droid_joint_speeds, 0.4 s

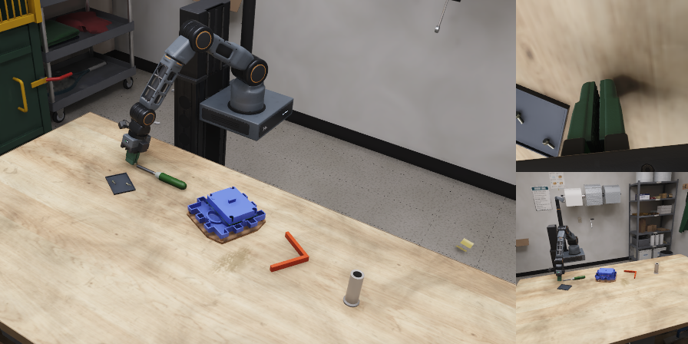R joints 110 49 96 -10 21 84, -131 -497 790, -14 -22 -96, 7 97 -23, 3. Torso joints 480. Base. Camera 1127 -1849 1964, -39 74 -55, 85 51 8

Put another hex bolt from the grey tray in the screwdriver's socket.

[-0.03, 0.00, 0.03, -0.10, -0.04, 0.12, 1.00, 0.000, 0.000, 0.000, 0.000]
